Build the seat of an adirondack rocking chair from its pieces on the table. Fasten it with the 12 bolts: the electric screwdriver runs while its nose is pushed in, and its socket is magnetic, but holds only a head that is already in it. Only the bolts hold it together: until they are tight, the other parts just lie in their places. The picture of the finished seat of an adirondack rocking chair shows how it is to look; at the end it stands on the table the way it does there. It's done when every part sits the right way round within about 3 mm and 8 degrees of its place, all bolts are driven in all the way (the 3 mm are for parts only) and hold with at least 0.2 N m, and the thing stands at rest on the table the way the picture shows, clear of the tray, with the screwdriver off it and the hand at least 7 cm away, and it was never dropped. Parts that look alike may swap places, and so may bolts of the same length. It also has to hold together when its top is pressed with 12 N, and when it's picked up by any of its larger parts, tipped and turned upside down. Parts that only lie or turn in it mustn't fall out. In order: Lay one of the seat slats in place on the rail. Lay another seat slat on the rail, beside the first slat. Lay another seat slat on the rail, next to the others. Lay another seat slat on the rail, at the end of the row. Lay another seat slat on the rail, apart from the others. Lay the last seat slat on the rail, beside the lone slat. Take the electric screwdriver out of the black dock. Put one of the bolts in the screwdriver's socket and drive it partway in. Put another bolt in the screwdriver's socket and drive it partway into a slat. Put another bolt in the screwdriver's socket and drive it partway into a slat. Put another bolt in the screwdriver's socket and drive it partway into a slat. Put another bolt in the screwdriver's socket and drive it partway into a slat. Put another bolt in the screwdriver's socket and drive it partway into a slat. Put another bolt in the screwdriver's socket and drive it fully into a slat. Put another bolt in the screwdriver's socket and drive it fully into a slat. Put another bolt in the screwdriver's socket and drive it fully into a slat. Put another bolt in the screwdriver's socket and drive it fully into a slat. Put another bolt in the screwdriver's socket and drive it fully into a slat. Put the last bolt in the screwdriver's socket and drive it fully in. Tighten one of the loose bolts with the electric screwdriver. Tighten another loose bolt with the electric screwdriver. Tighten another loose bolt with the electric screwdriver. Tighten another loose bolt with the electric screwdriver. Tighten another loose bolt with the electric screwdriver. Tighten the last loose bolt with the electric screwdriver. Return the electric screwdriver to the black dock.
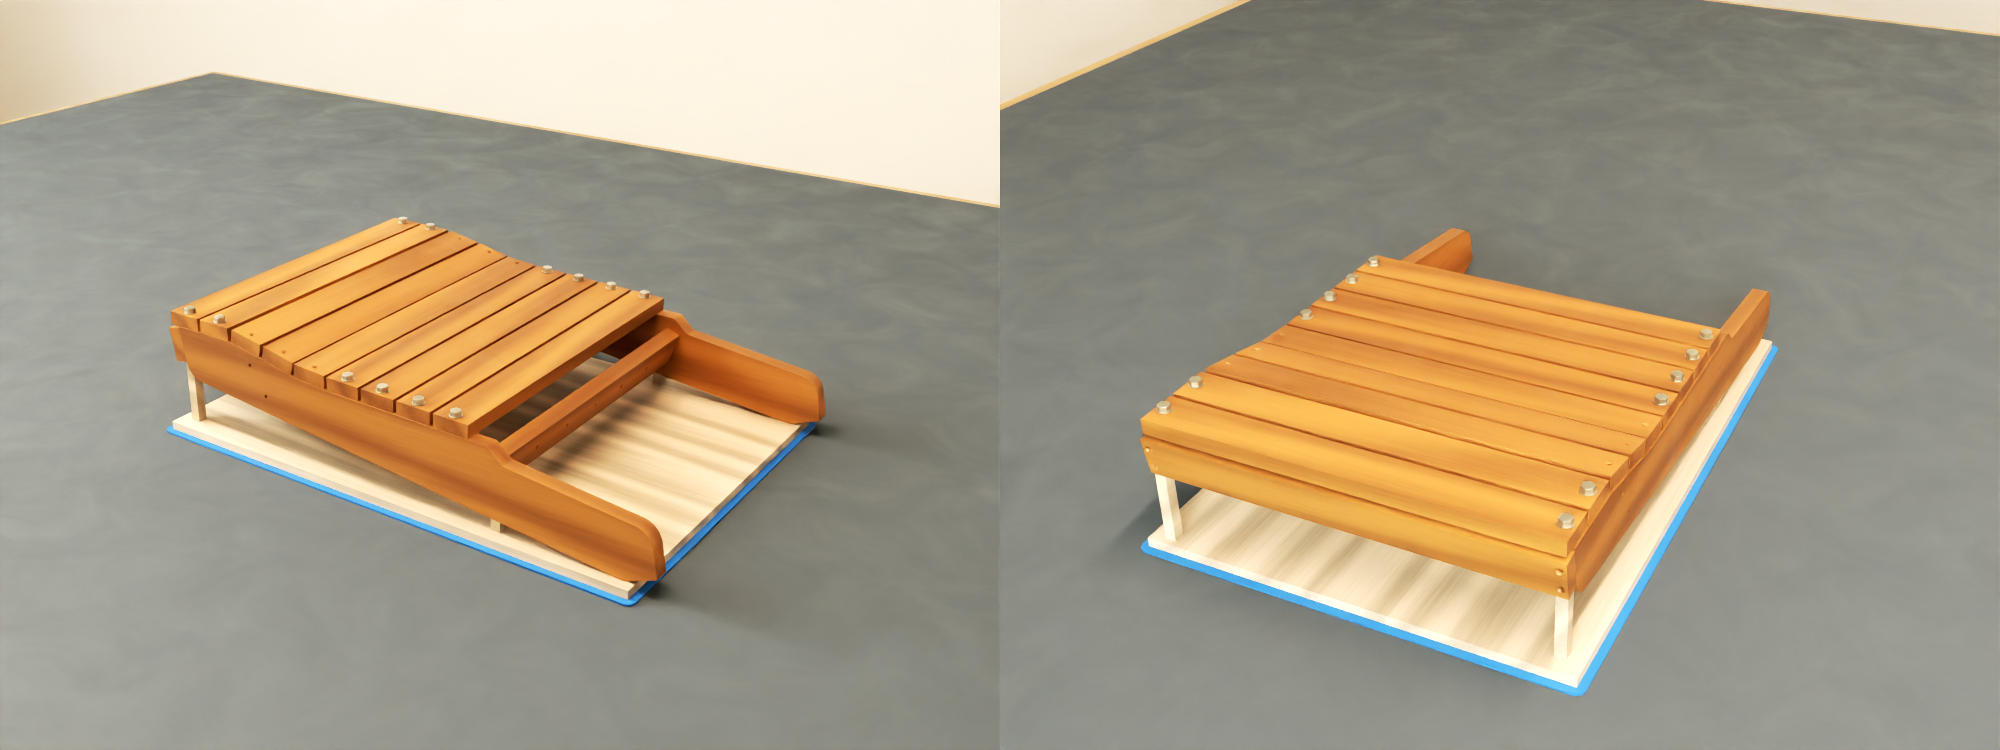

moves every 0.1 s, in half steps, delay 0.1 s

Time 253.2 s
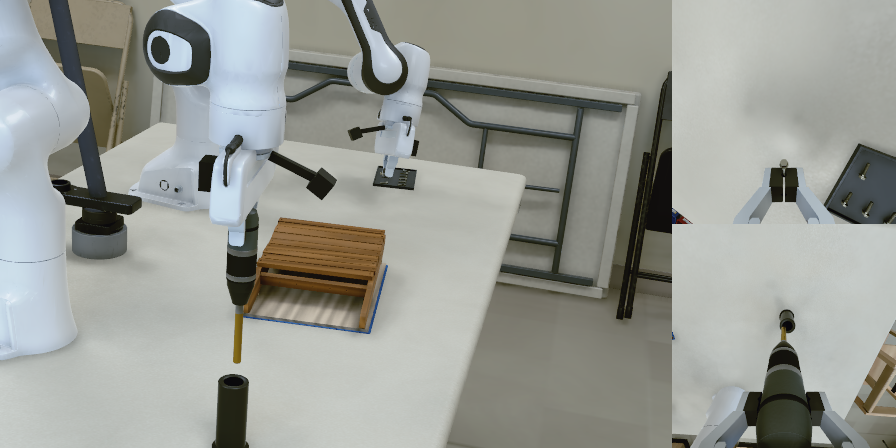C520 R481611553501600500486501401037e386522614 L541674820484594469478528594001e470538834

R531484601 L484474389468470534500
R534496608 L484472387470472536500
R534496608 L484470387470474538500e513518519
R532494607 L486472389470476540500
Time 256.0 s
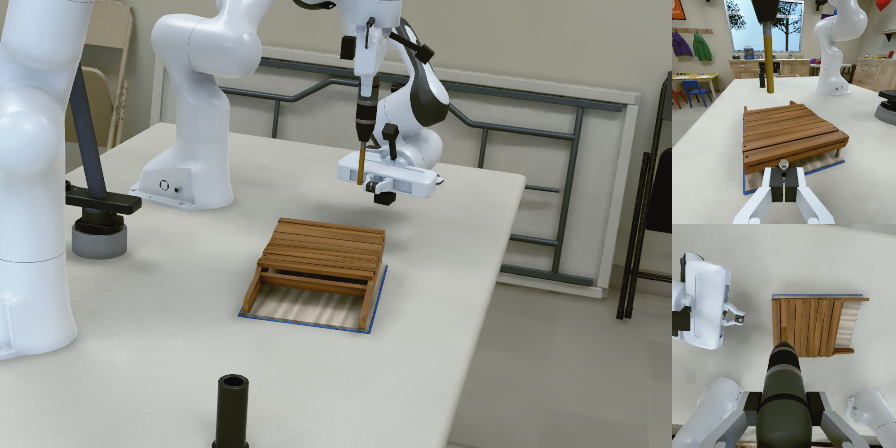C520 R522602713500600500486500401037e429530636 L528654735456507410410499544001e494565843

R525498595
R520498577
R515500555
R508506532
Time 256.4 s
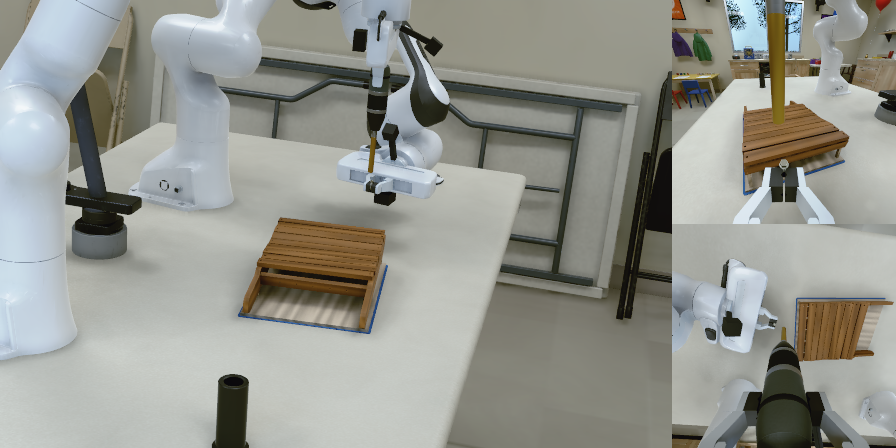C520 R527602732500600500486500401037e441540646 L528654735456507410410499544001e494565843

R503510514
R500510502
R498506500
hold
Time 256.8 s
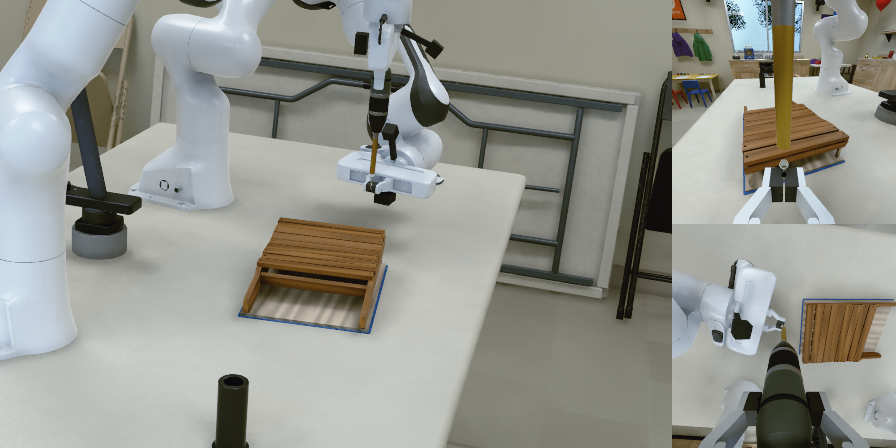C520 R528604735500600500487501401037e444543649 L528654735456507410410499544001e494565843

hold
hold
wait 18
L500498498500500500509
L498494496
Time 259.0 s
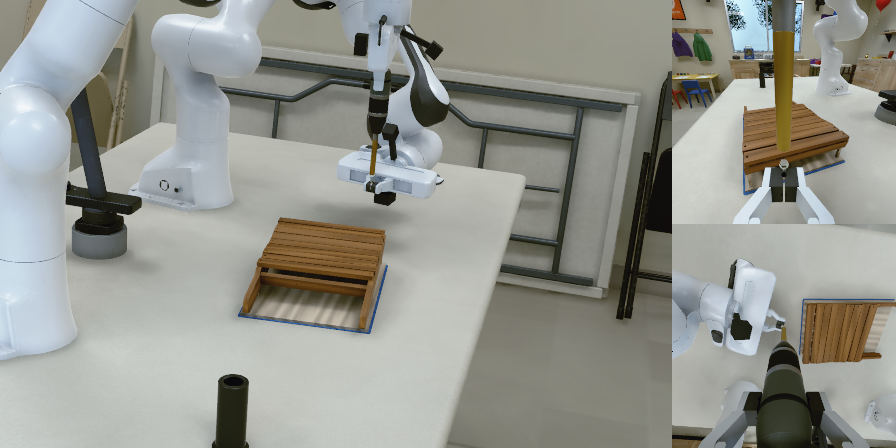C520 R528605735500600501487501401037e444543649 L528654735456507410410499544001e494565843

L496490494
L498488496500500500509
L500490498
L500492500
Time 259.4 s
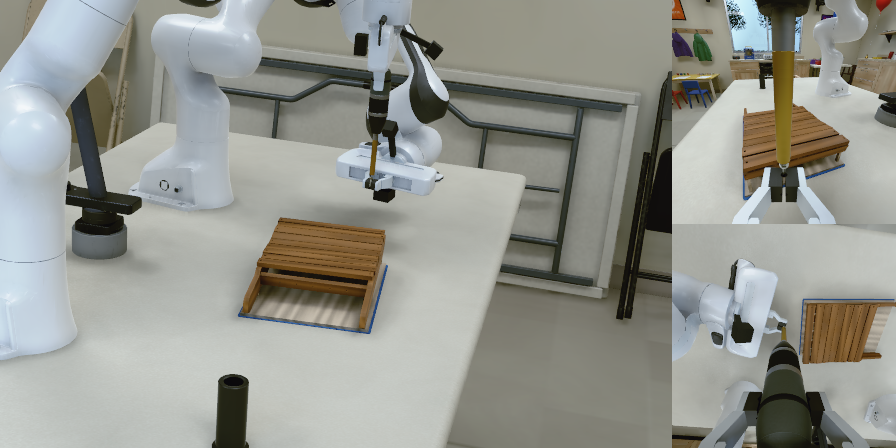C520 R528605735500600501487501401037e444543649 L527652734456507410410499544002e493564843

L500492502
L500492502
L500490500
L500488498
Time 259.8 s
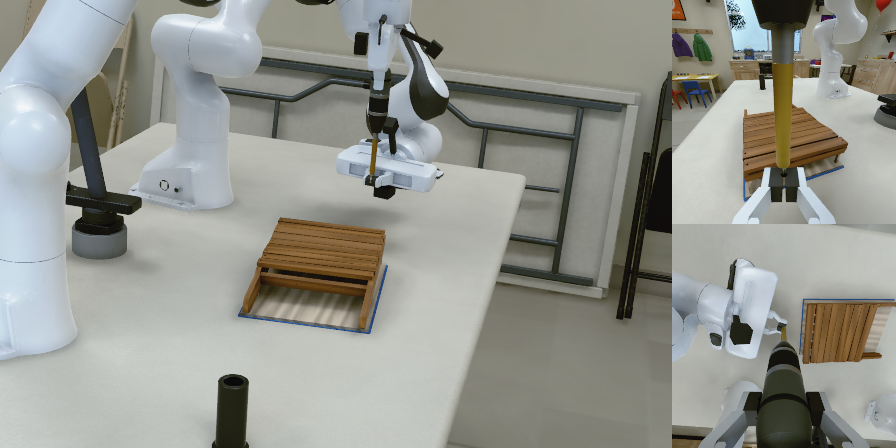C520 R528604735500600501487501401037e444543649 L527651734456507410410499544002e492563843

L500488500500500500509
L500492500
hold
L500500498
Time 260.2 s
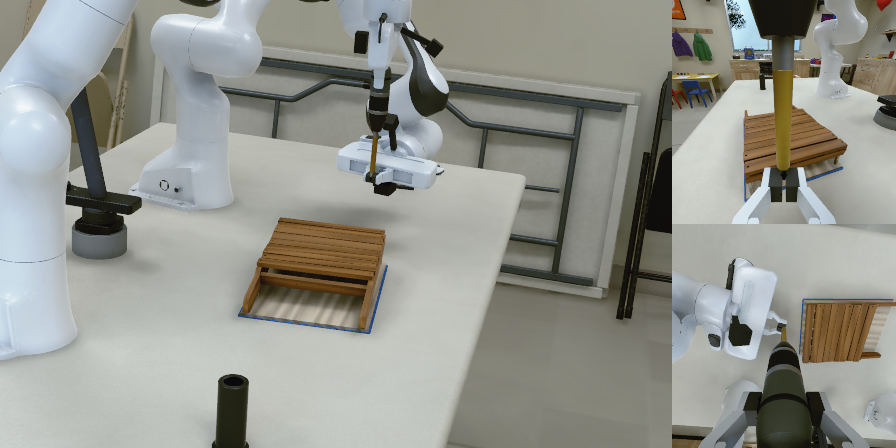C520 R528604735500600501487501401037e443543649 L527649734457507410410499544003e491561843

L500504500
hold
L500500500
hold
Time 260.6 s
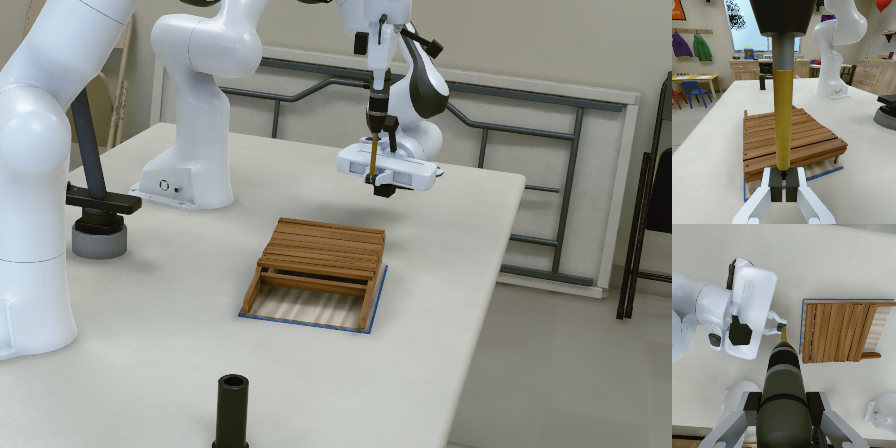C520 R528604735500600501487501401037e444543649 L527650734456507410410499544003e492562843

hold
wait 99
L500494500
L500492500
L500492500
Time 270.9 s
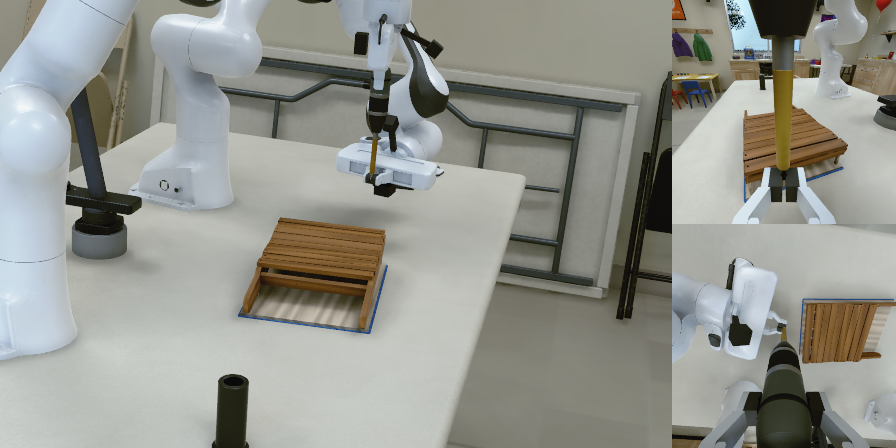C520 R528604735500600501487501401037e444543649 L527650734456507410410499544002e492562843

L500492500
hold
R500506500 L500498498
R500504500 L500504498
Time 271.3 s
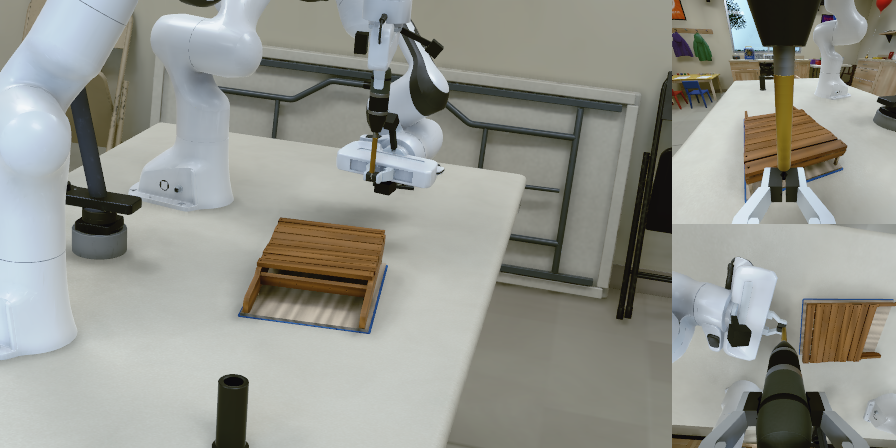C520 R528604735500600501487501401037e444543649 L527649734456507410410499544003e491561842

L500506498
hold
hold
hold
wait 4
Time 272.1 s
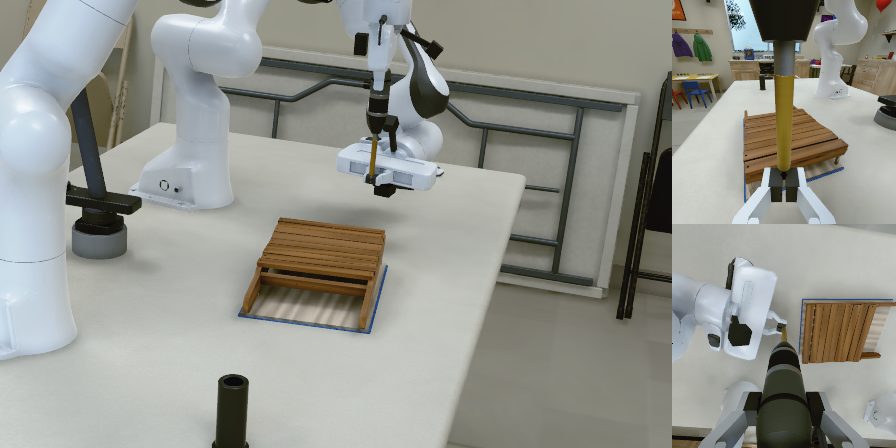C520 R528604735500600500487500401037e444543649 L527650734456507410410499544002e492562842

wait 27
L500500500500500500514
L500500500500500500511
hold
hold
hold
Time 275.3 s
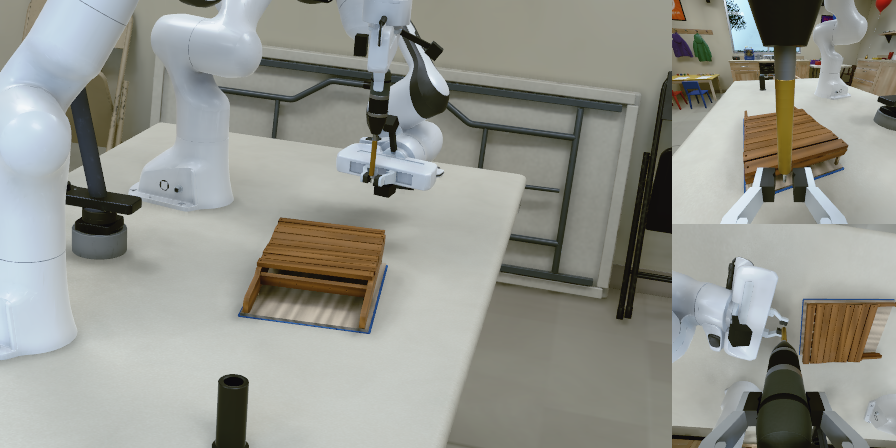C520 R528605735500600501487501401037e444543649 L527650734456507410410499544013e492562842

hold
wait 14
R496496492 L505500510
R489496481 L509500522500500500496e493504510
R472498463 L518504543502500494500
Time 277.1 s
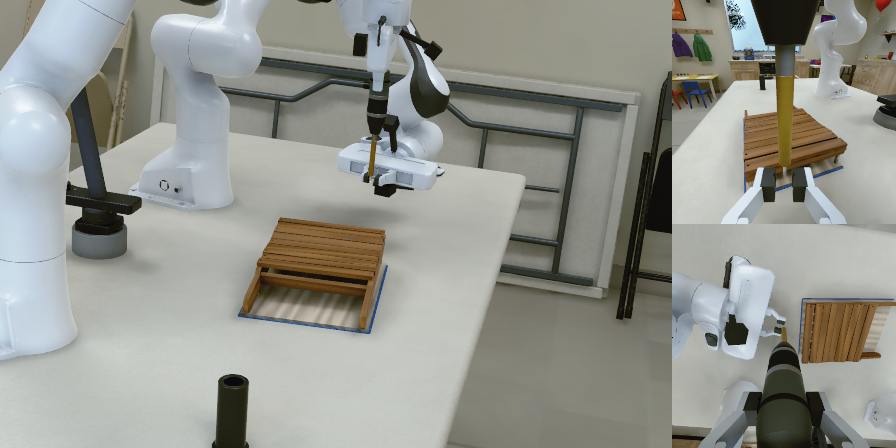C520 R527605734500600501487501401037e443542648 L528650735456507410410499544013e492562843

R453506450 L521508565505502488500
R437512439 L520514585511502475500
R428516432 L515522597516504463500
R424514428 L513526603522508457500e456454494
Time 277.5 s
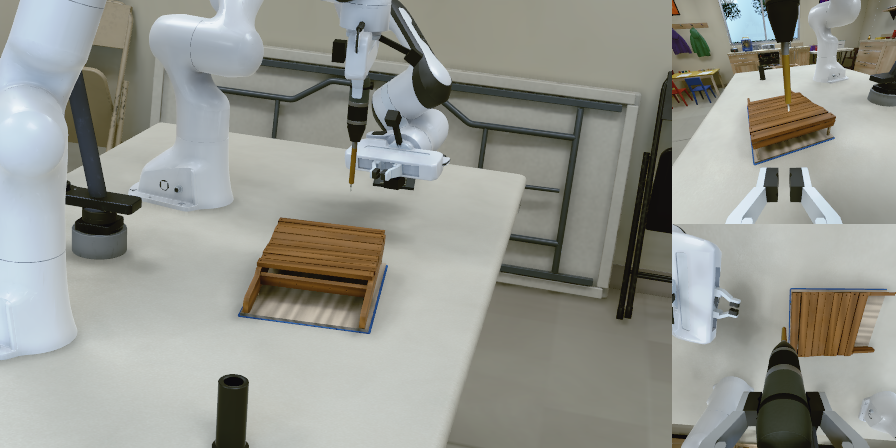C520 R516607722501600501487501401037e433533641 L532652750457518411411509545009e486558845

R422510428 L512526606524510457500
R422506430 L512526606524512457500
R424506430 L512528606524516457500
R426516432 L513530603524518459500e471470485
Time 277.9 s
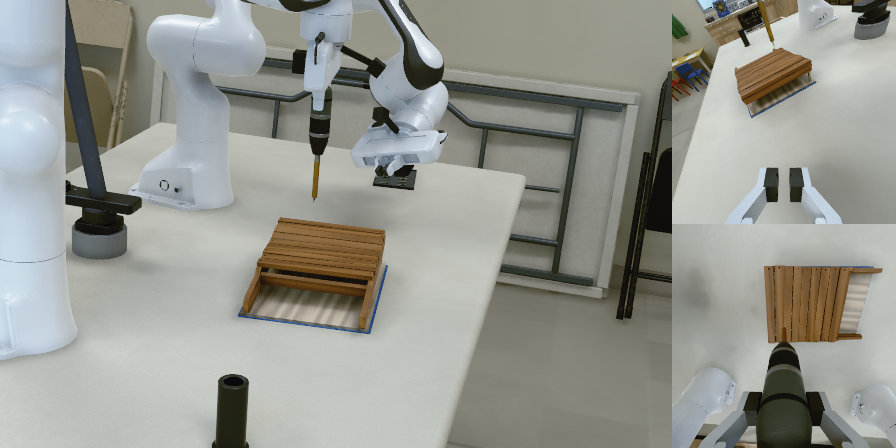C520 R499610707501600501487502401037e413524633 L535658773461545420421529554009e477549843

R431528436 L514530605526518461500
R443530447 L514530605526520461500
R460524462 L514530605528522460500e479480487
R477518479 L512530606528524462500
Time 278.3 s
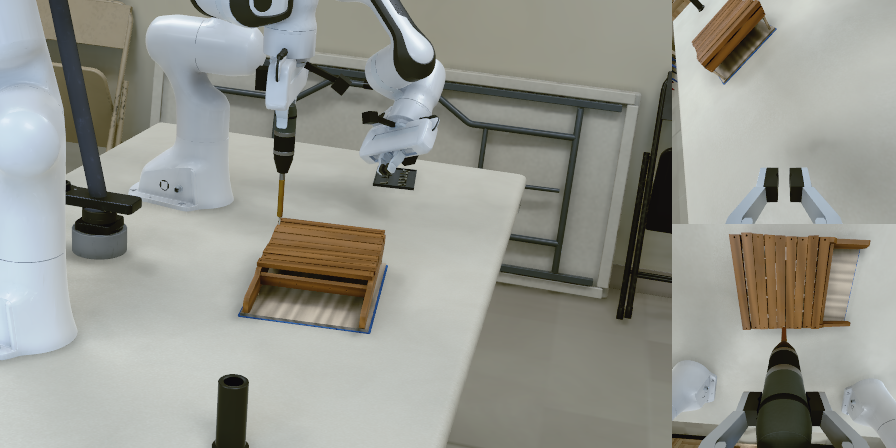C520 R486616694501600501486501401037e396521628 L538664796468569435441539570009e472543840

R487514491 L512528608528524464500
R496510498 L514526609530526466500
R500508500 L514526609530528468500e492494496
L516526609531530470500
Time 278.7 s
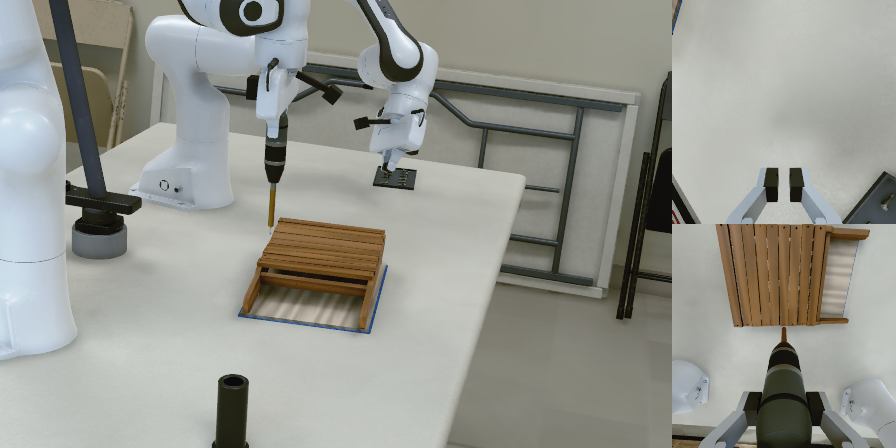C520 R483619692501600501486501401037e393521627 L541670820479587456466535587009e469540838

L516528611533528472500
R500498500 L516528607533530474500
L513526603533530476500e507510512
L513522587529526480500
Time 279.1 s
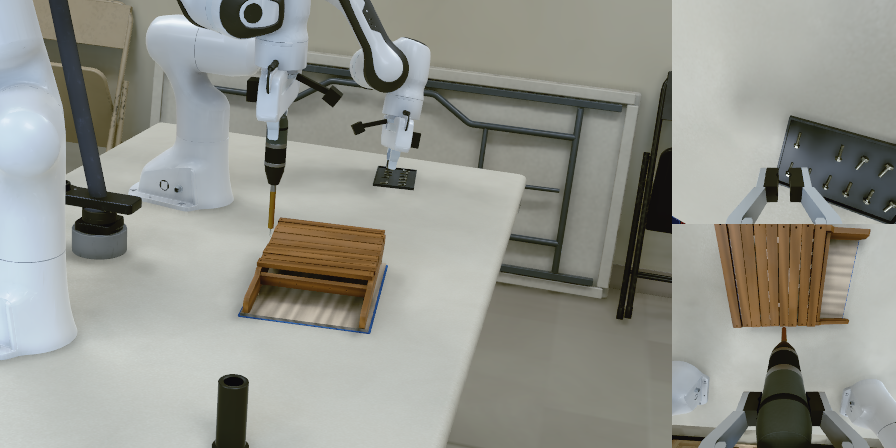C520 R483620692500600501486501401037e394521628 L544676844490598481493518598009e469541839

L510516570523520485500
L508510548517514489500
L506506534512510493500
L503504518508506496500
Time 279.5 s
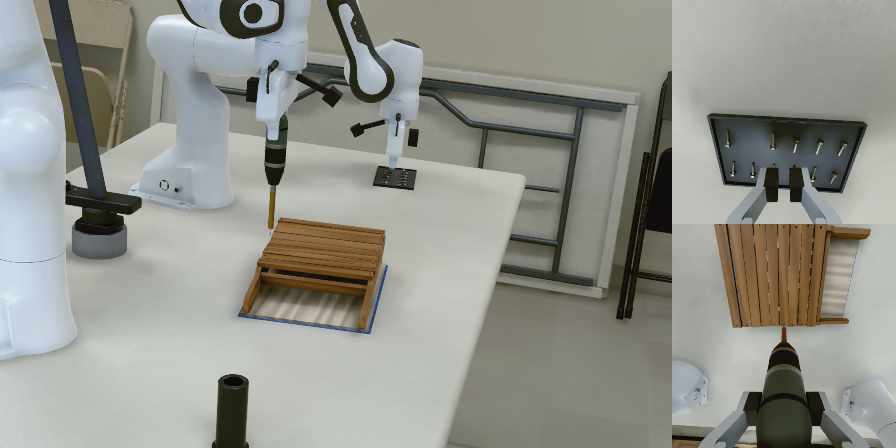C520 R483620692500600501486501401037e394521628 L546679858498600497508503600009e470543841

L501504510506504498500
hold
hold
L500500500
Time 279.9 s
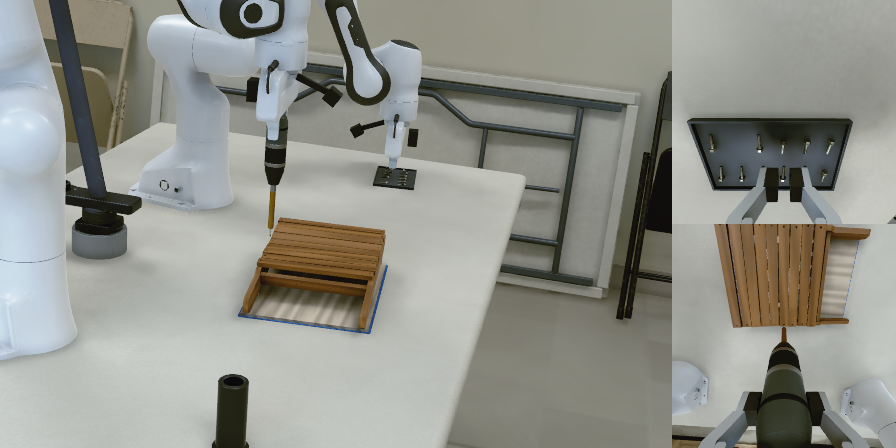C520 R483620692500600501486501401037e394521628 L546679860499600500511500599009e471544841

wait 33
R502504500
R502510500
R502514500
R502512500
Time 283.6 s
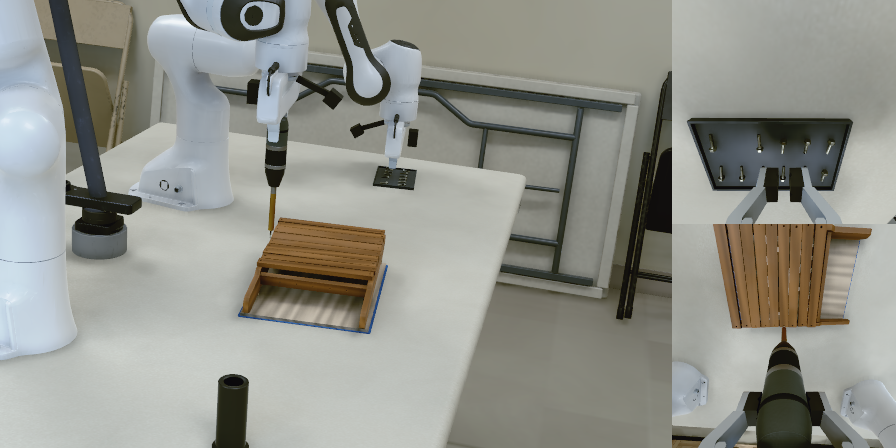C520 R483621692500600501486501401037e395521628 L546679860499600500511500599009e471544841

R502508500
R502504500
R502504500
R500504500
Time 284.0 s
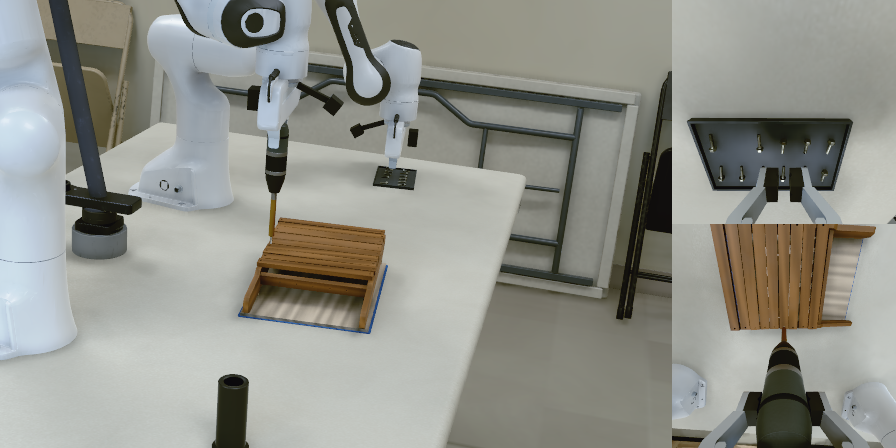C520 R484623692500600501486501401037e396521628 L546679860499600500511500599009e471544841

hold
hold
R500498500
hold
hold
hold
hold
R500500500
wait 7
R500496500
R500494500
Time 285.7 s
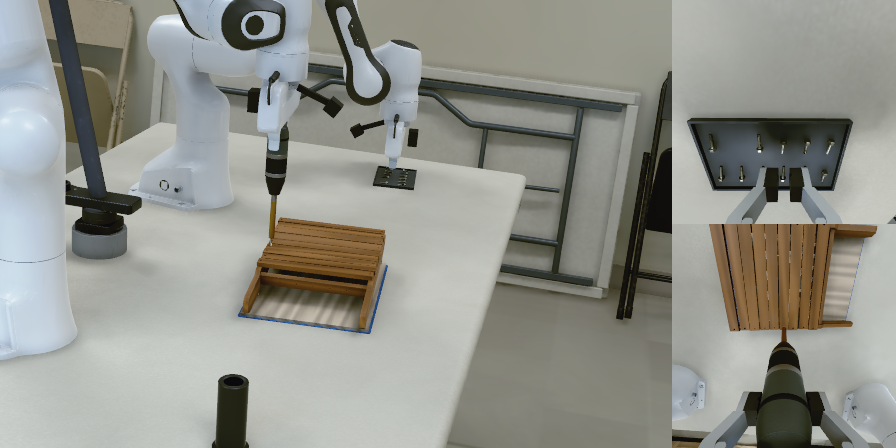C520 R484624692500600501486501401037e397521628 L546679860499600500511500599009e471544841

R500492502
R498494502
R496500502
R498504500
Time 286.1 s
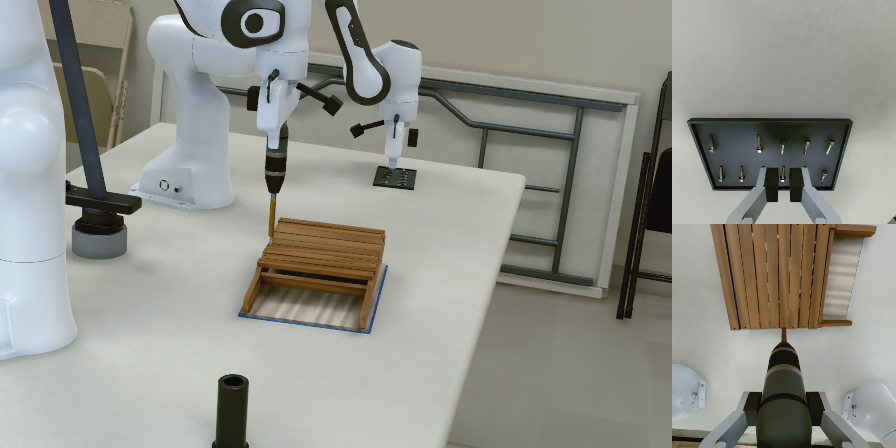C520 R483624692500600501486501401037e396521628 L546679860499600500511500599009e471544841

R500504500
R500502498
hold
hold
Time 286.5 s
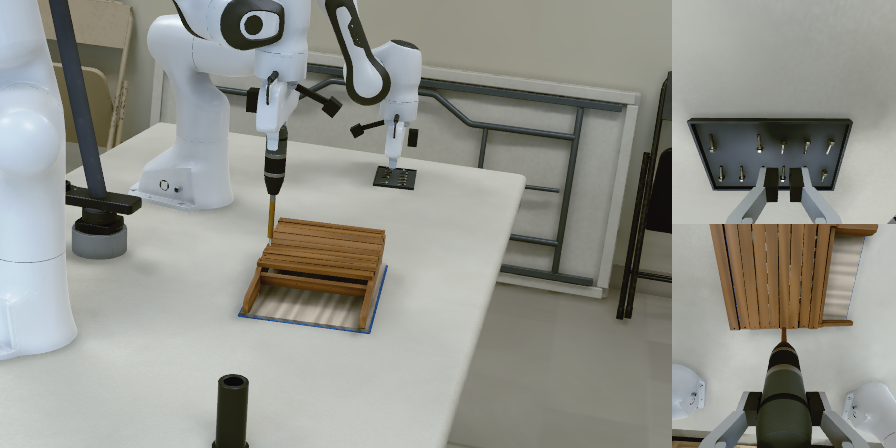C520 R483624692500600501486501401037e396521628 L546679860499600500511500599009e471544841

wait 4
R498502498
R496502496
R500502496
R506502498
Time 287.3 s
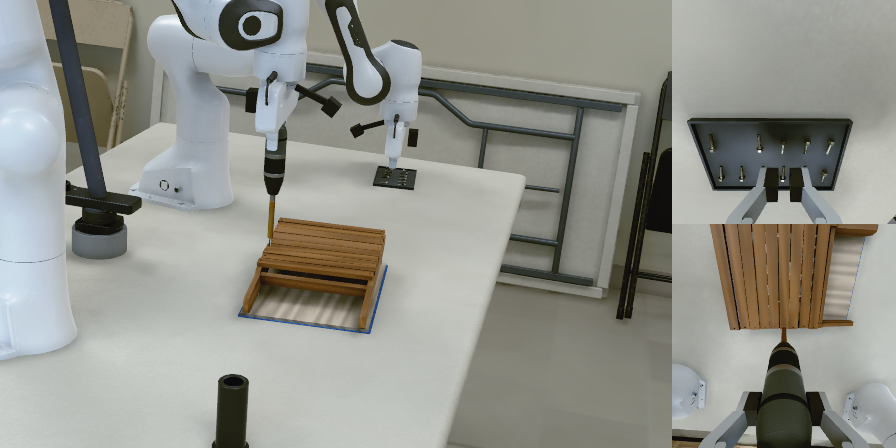C520 R483624692501600501486501401037e395521628 L546679860499600500511500599009e471544841

R506502504
R502502508
R496500506
R494500502
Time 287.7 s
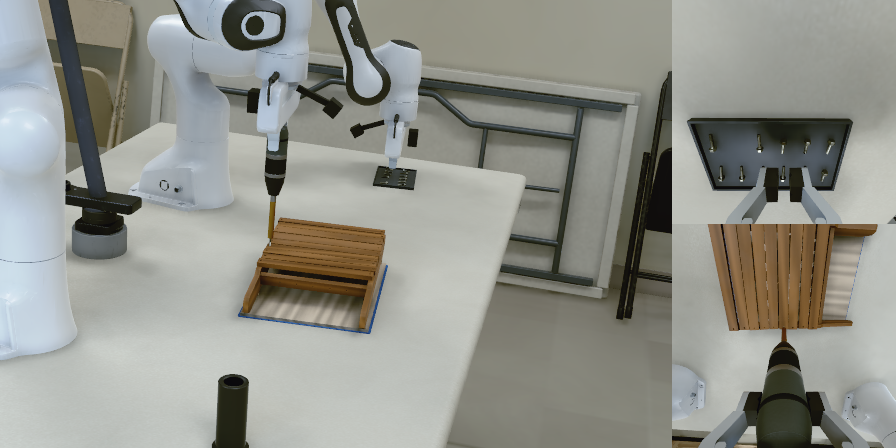C520 R484624692500600500486500401037e397521629 L546679860499600500511500599009e471544841

R496500498
R498500494
R502500496
R502500502
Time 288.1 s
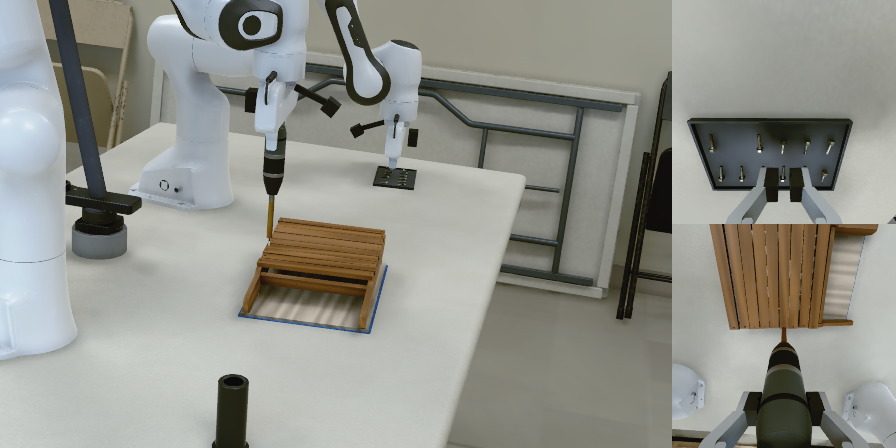C520 R483624692501600501487501401037e396521628 L546679860499600500511500599009e471544841

hold
hold
R502498500
hold
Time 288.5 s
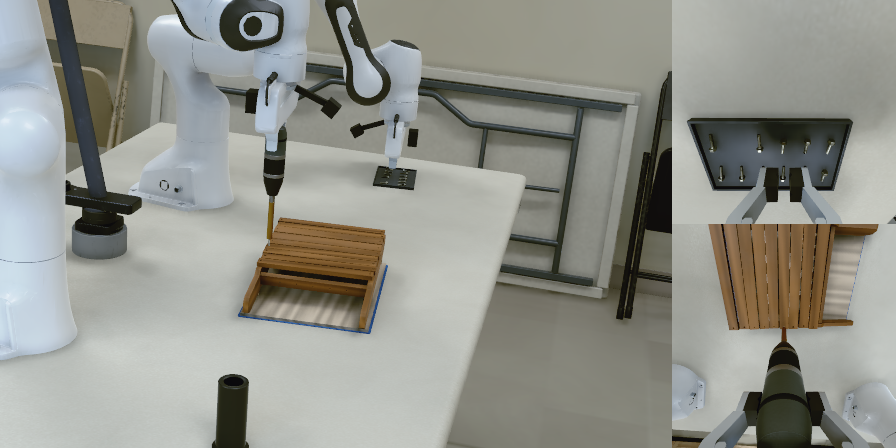C520 R483625692500600501486501401037e396521628 L546679860499600500511500599009e471544841

R500498500
hold
R500498500
R502502498
R502504498
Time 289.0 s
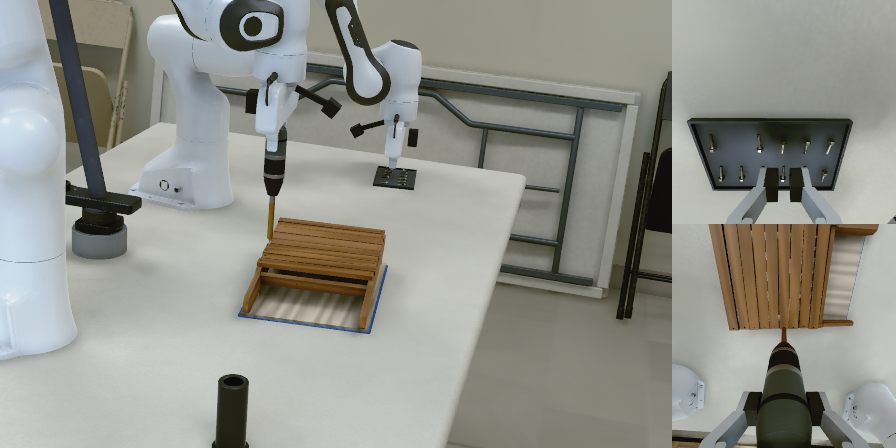C520 R483625692500600501486501401037e396521628 L546679860499600500511500599009e471544841

R502504498
R500502500
R500502500
R500502500
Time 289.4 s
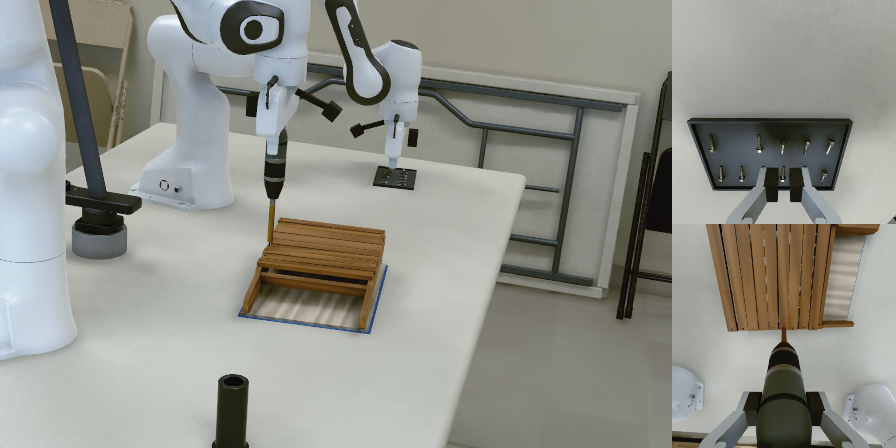C520 R483626692500600501486501401037e397521629 L546679860499600500511500599009e471544841

hold
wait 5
R500498504
R500498506
R502498506
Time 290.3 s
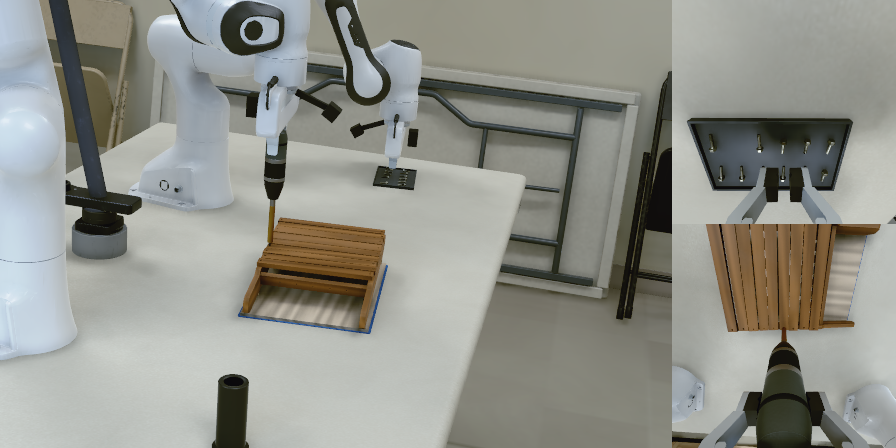C520 R483626692500600500486501401037e397522629 L546679860499600500511500599009e471544841

R502498504
hold
hold
R500498498
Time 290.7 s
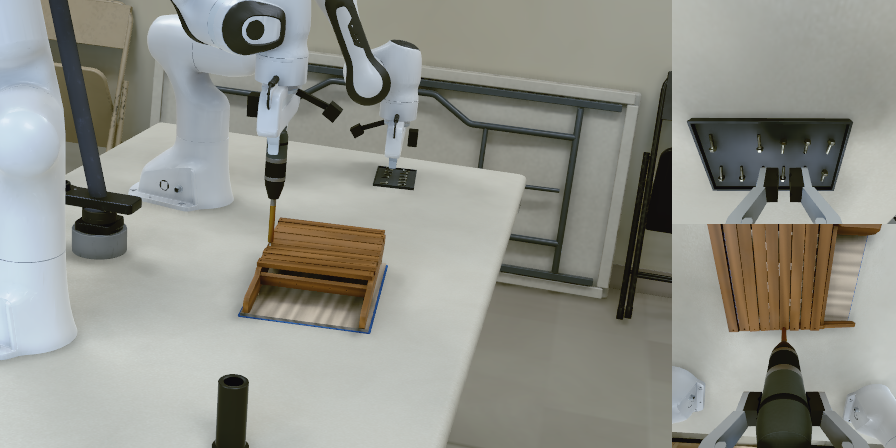C520 R484626693500600500486500401037e398522629 L546679860499600500511500599009e471544841

hold
R500498498
hold
hold
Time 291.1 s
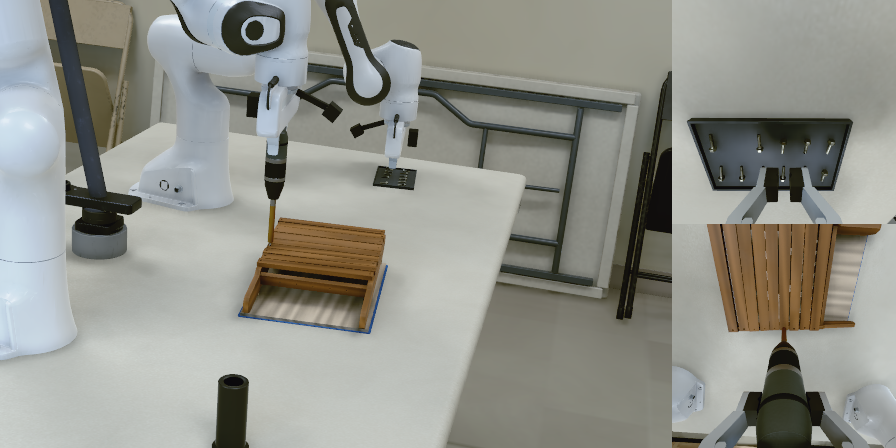C520 R484626693500600500486500401037e398522629 L546679860499600500511500599009e471544841

hold
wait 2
R500500500
R500502500
R500506498
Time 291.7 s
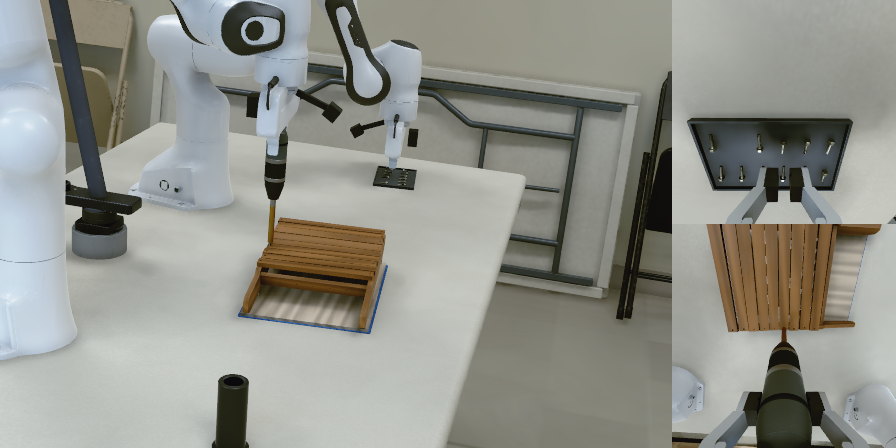C520 R484627693500600500486500401037e398522629 L546679860499600500511500599009e471544841

R500508498
hold
hold
hold
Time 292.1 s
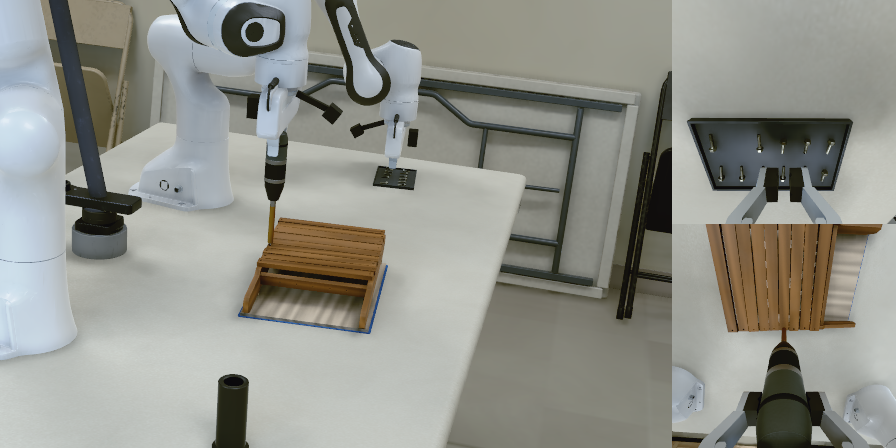C520 R484627692500600501486501401037e398522629 L546679860499600500511500599009e471544841

hold
hold
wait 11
R500502500
R500500498
